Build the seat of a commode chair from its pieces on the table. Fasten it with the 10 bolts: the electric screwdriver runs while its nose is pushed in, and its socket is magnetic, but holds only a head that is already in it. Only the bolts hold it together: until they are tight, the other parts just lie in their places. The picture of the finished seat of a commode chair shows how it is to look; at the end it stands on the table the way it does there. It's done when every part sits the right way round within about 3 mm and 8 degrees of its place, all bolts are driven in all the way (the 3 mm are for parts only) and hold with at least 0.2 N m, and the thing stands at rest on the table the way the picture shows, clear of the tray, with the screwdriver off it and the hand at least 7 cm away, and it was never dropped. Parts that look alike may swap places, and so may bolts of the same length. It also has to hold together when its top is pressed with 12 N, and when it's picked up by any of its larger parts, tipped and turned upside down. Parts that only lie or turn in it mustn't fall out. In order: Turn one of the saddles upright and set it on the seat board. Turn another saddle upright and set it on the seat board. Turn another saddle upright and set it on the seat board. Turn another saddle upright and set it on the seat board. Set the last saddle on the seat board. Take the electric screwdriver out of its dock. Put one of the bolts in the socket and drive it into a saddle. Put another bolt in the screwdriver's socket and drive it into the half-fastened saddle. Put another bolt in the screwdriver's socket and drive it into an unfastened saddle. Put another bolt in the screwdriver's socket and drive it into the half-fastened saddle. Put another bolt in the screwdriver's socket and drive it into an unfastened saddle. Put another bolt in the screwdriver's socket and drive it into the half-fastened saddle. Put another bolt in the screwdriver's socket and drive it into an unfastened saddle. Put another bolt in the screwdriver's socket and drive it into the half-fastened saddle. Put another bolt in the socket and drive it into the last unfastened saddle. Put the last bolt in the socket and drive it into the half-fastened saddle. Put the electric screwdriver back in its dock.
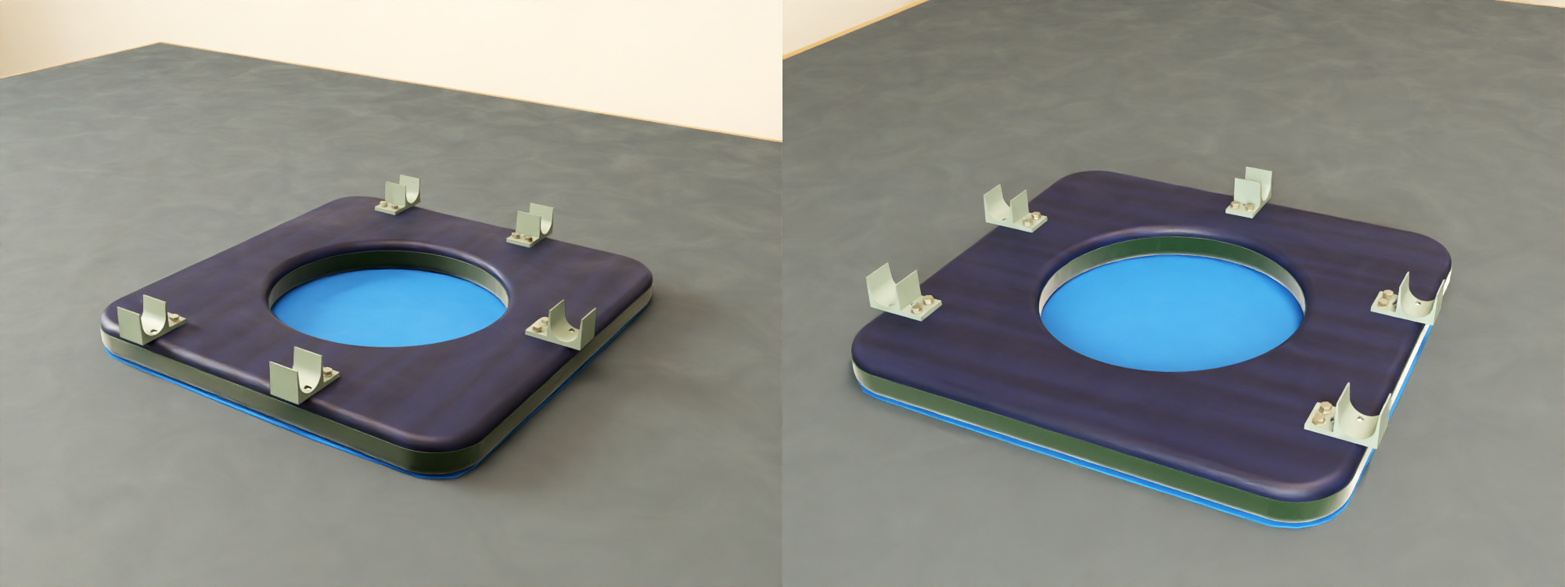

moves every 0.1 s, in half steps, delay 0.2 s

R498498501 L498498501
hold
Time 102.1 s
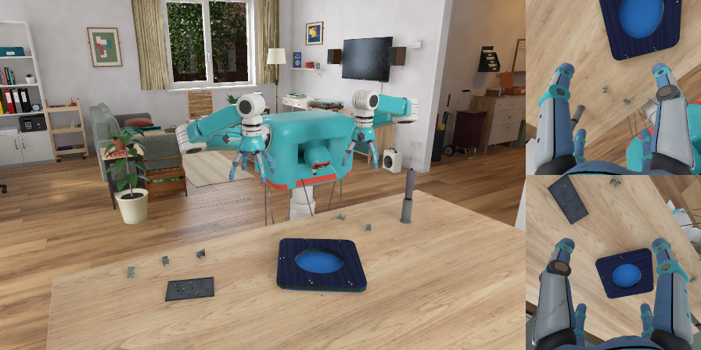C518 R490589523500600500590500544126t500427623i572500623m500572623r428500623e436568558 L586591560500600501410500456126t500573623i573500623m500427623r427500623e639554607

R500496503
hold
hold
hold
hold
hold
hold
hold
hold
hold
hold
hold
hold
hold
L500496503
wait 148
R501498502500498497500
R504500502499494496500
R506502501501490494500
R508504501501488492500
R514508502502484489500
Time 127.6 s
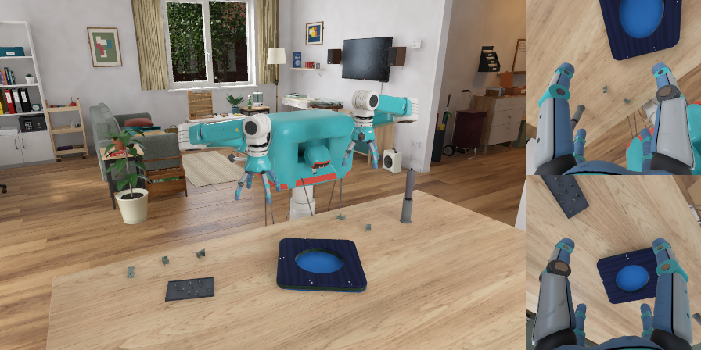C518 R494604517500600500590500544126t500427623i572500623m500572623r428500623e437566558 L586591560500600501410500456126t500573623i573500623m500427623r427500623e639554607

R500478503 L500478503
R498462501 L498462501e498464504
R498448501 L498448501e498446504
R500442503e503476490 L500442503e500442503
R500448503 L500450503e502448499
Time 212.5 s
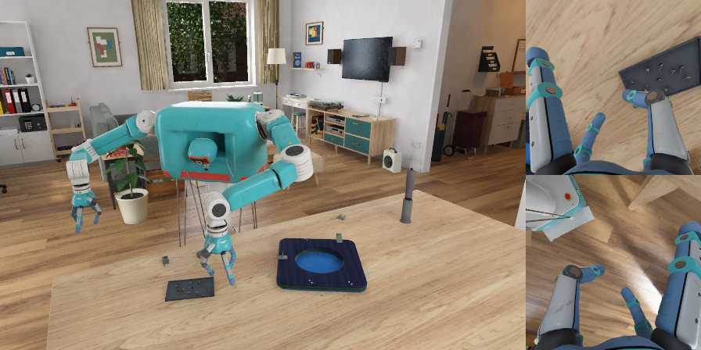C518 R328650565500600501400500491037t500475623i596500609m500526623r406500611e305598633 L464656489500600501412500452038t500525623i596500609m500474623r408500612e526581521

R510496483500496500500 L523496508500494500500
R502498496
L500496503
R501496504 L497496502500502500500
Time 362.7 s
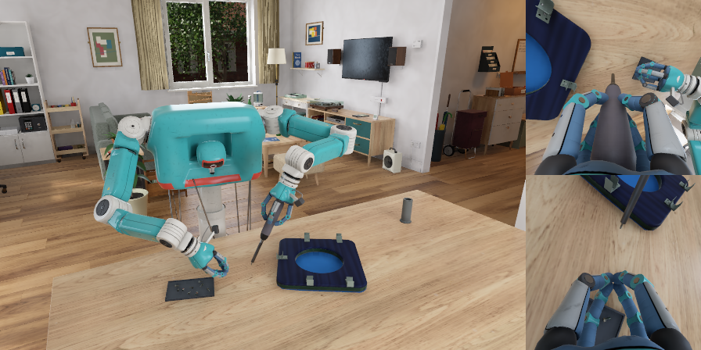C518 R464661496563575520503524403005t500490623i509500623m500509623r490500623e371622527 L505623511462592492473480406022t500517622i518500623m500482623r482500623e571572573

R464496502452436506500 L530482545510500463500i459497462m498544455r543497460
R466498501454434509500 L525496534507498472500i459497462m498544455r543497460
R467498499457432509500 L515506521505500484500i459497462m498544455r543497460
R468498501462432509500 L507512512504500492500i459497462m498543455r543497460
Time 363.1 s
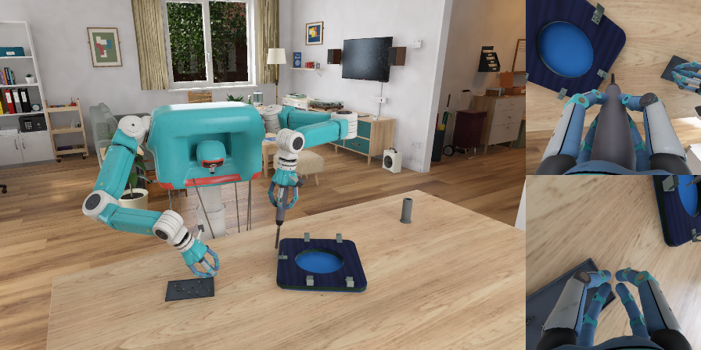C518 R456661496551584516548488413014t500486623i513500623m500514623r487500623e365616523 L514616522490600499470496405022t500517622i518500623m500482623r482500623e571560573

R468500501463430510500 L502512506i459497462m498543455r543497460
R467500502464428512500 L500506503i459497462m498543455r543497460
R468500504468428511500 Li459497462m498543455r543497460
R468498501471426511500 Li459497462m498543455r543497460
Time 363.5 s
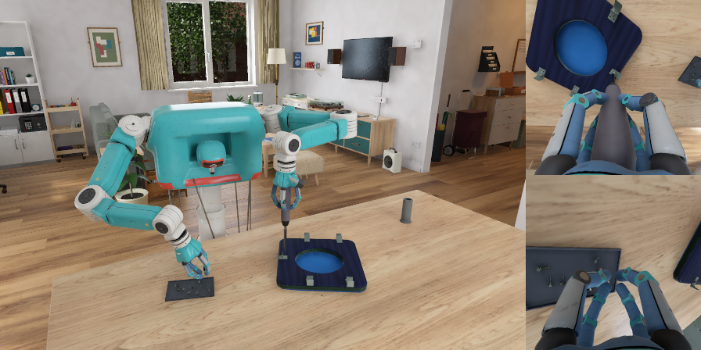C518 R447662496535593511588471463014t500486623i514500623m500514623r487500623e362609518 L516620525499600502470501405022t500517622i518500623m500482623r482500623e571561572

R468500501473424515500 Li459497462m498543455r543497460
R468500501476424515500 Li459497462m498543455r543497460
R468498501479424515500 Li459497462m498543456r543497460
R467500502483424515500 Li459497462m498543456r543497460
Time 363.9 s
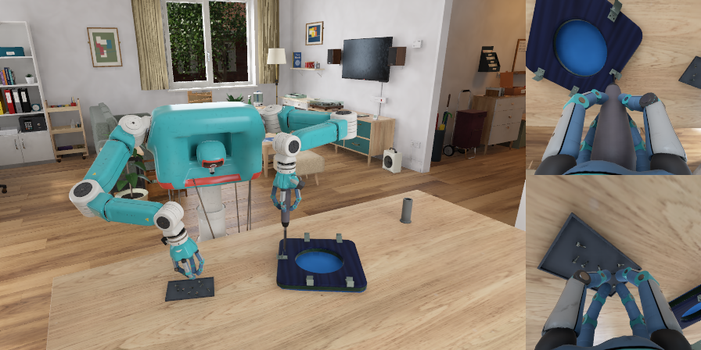C518 R441663496522597507596477515014t500486623i514500623m500514623r487500623e361604515 L516620525499600502470501405022t500517622i518500623m500482623r482500623e571561572

R470500503486428515500 Li459497462m498544455r543497460
R474500502489436516500 Li459497462m498544455r543497460
R478500501493446515500 Li459497462m498543455r543497460
R486498501497462510500 Li459497462m498543456r543497460
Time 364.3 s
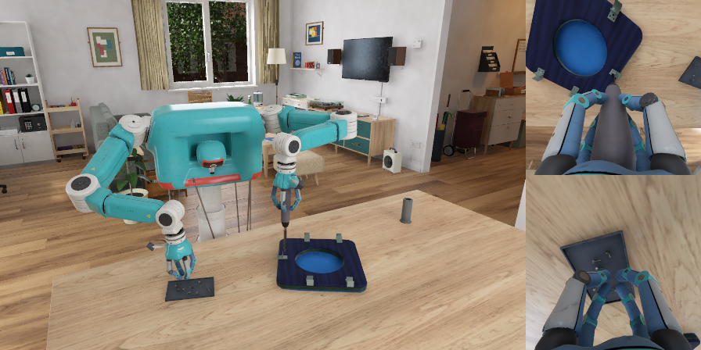C518 R433664496508600503574492567014t500486623i514500623m500514623r487500623e360599512 L516620525499600502470501405022t500517622i518500623m500482623r482500623e571561572

R494496502498482504500 Li459497462m498543456r543497460
Li459497462m498544455r543497460
R500496503 Li459497462m498544455r543497460
Li459497462m498543455r543497460
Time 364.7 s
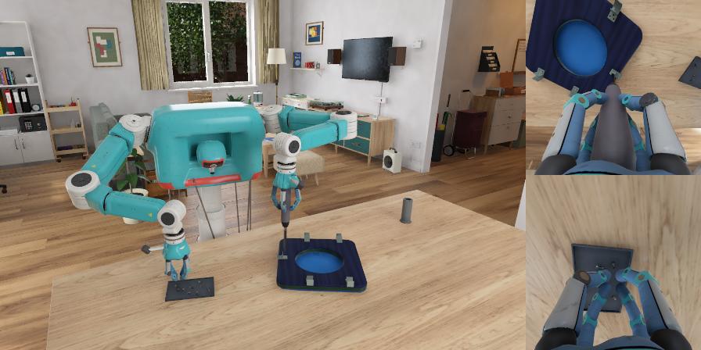C518 R430664495500600500551500586014t500486623i514500623m500514623r487500623e361596510 L516620525499600502470501405022t500517622i518500623m500482623r482500623e571561572

Li459497462m498543456r543497460
Li459497462m498543456r543497460
Li459497462m498544455r543497460
Li459497462m498544455r543497460
Li459497462m498543455r543497460
Li459497462m498543456r543497460
Li459497462m498543456r543497460
Li459497462m498544455r543497460
Li459497462m498544455r543497460
Li459497462m498543455r543497460
Li459497462m498543456r543497460
Li459497462m498543456r543497460
Li459497462m498544455r543497460
Lt499470476i459497462m498544455r543497460
Lt499470476i459497462m498543455r543497460
Li459497462m498543456r543497460
Li459497462m498543455r543497459
Li459497462m498543455r543497460
Li459497462m498543455r543497460
Li459497462m498543455r543497460
Li459497462m498543455r543497460
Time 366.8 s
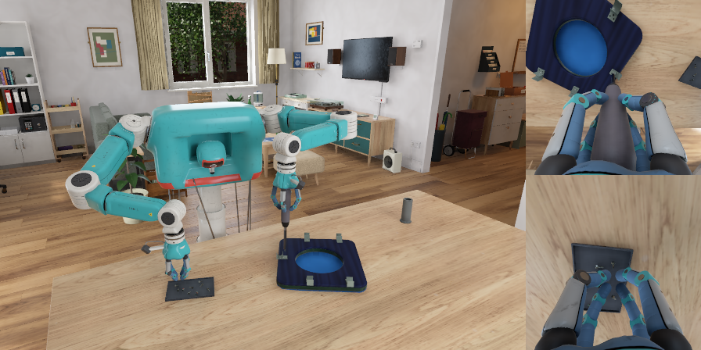C518 R430664495500600500551500586014t500486623i514500623m500514623r487500623e361596510 L516620525499600502470501405022t500517622i518500622m500482622r482500622e571561572

Li459497462m498543456r543497460
Lt499470477i459497462m498543456r543497460
Lt499470477i459497462m498543455r543497460
Lt499470477i459497462m498543455r543497460
Lt499470477i459497462m498543455r543497460
Lt499470477i459497462m498543455r543497460
R498498501 L500496503t499470477i459497462m498543455r543497460
R498508501 L500500500t499470477i459497462m498543455r543497460
R498518501 L502504499t499470477i459497462m498543455r543497460
R501522502 L502506499t499470477i459497462m498543455r543497460
R500522500500498500500 L502508499t499470477i459497462m498543455r543497460
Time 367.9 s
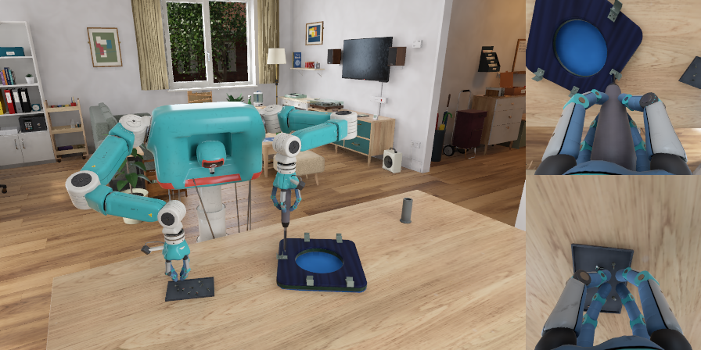C518 R430666495500600500551500586014t500486623i514500623m500514623r487500623e361597511 L517621525499600502470501405022t500518622i518500622m500482622r482500622e571561572

R498518501 L500506500t499470477i459497462m498543455r543497460
R500512503 L498504501t499470477i459497462m498543455r543497460
R500504503 L498502501t499470477i459497462m498543455r543497460
L500502503t499470477i459497462m498543456r543497460
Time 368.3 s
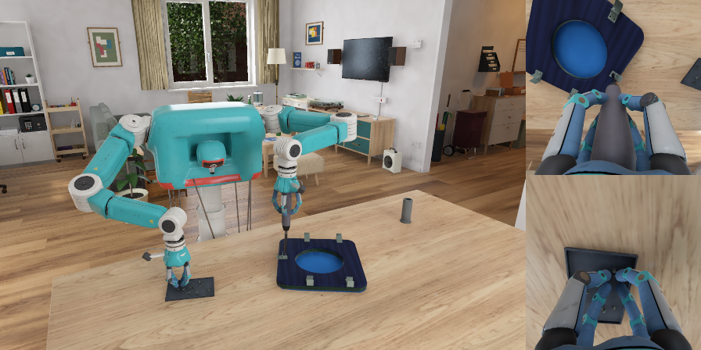C518 R430671495500600500550500587014t500486623i514500623m500514623r487500623e362599512 L517623524498600502470501405022t500518622i518500622m500482622r482500622e571563572

L500502503t499470477i459497462m498543456r543497460
L500500500t499470477i459497462m498543455r543497460
Rr499500500 L500498500t499470477i459497462m498543455r543497460
Lt499470477i459497462m498543455r543497460
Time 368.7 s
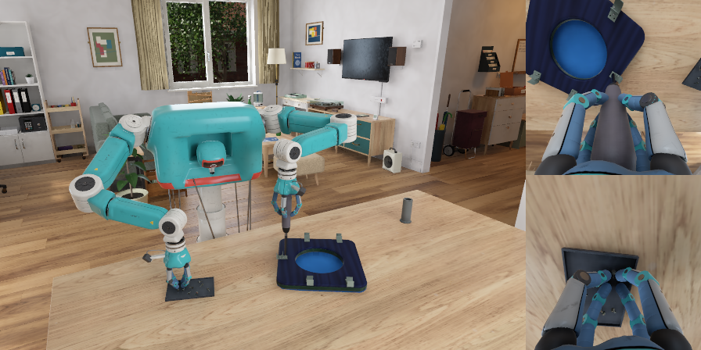C518 R430672495500600500550500587014t500486623i513500623m500514623r487500623e362600512 L517625524499600502470501405022t500517622i518500622m500482622r482500623e571564572

L497496502t499470477i459497462m498543456r543497460
L495494504t499470477i459497462m498543456r543497460
Lt499470477i459497462m498543456r543497460
L498496501t499470477i459497462m498543455r543497460
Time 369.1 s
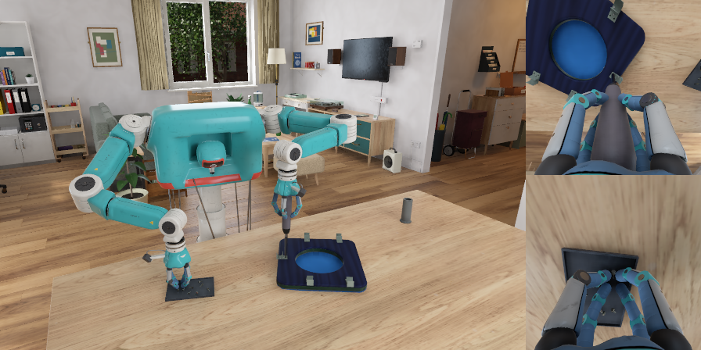C518 R430672495500600500550500587014t500486623i513500623m500514623r486500623e362600512 L517626524499600502470501405022t500517622i518500622m500482622r482500622e571564572

L501496502t499470477i459497462m498543455r543497460
L502496503t499470477i459497462m498543456r543497460
Lt499470477i459497462m498543456r543497460
Rt500499501 Lt499470477i459497462m498543456r543497460
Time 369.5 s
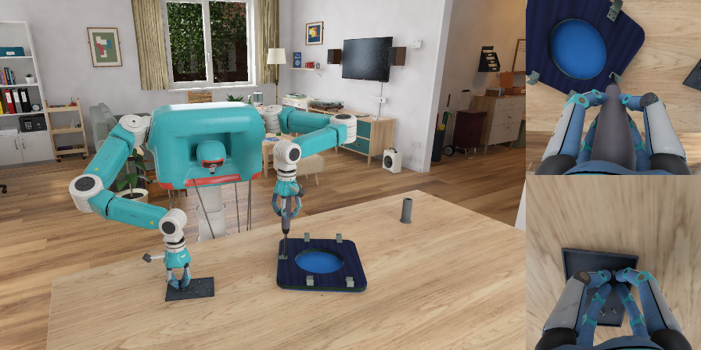C518 R430672495500600500550500587014t500487623i513500623m500514623r486500623e362600512 L517626524499600502470501405022t500518622i518500622m500482622r482500622e571564572

L498494501t499470477i459497462m498543455r543497459
L497496500t499470477i459497462m498543455r543497459
Lt499470477i459497462m498543456r543497460
L500494500t499470477i459497462m498543456r543497460
Lt499470477i459497462m498543456r543497460
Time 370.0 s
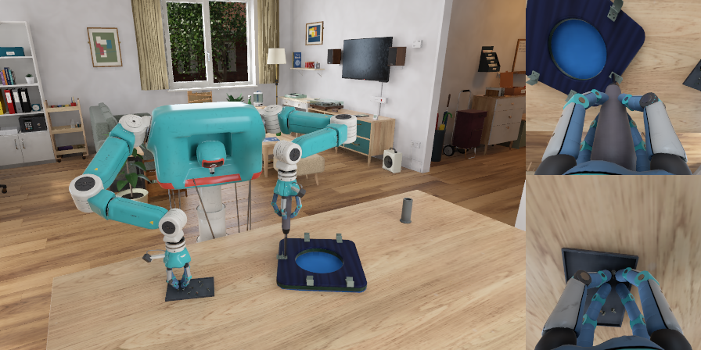C518 R430671495500600500550500587014t500487623i513500623m500514623r486500623e362600512 L517626524498600502470501405022t500518622i518500622m500482622r482500622e571564572

L500494503499500498500t499470477i459497462m498543455r543497459
Lt499470477i459497462m498543455r543497459
Lt499470477i459497462m498543455r543497459
Lt499470477i459497462m498543456r543497460
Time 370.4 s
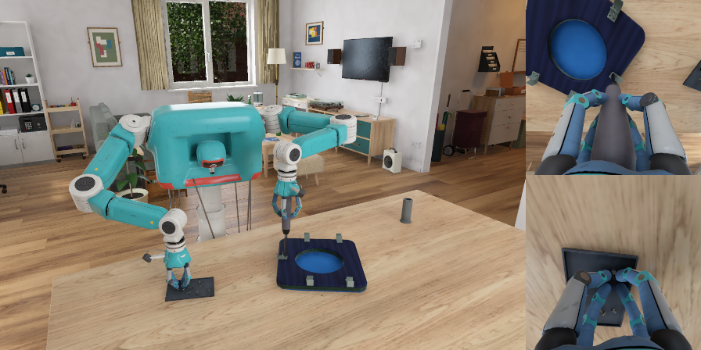C518 R430671495500600500550500587014t500487623i513500623m500514623r486500623e362600512 L517626524499600501470501405022t500518622i518500622m500482622r482500622e571564572

Lt499470477i459497462m498543456r543497460
Lt499470477i459497462m498543455r543497459
Rt500498500 Lt499470477i459497462m498543455r543497459
Rt500505500i495500500m500495500r504500500 Lt499470477i459497462m498543455r543497459
Lt499470477i459497462m498543455r543497459
Rr505500500 Lt499470477i459497462m498543455r543497459
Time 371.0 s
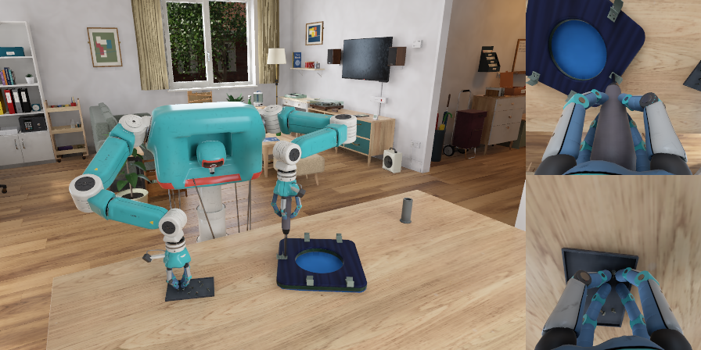C518 R430672495500600500550500587014t500486623i513500623m500514623r486500623e362600512 L517626524499600501470501405022t500518622i518500622m500482622r482500622e571564572

Rt500505500i495500500m500495500r505500500 Lt499470477i459497462m498543455r543497459
Rt500505500i495500500m500495500r505500500 Lt499470477i459497462m498543455r543497459
Rt500505500i495500500m500495500r505500500 Lt499470477i459497462m498543455r543497459
Ri495500499m500494499r506500499 Lt499470477i459497462m498543455r543497459
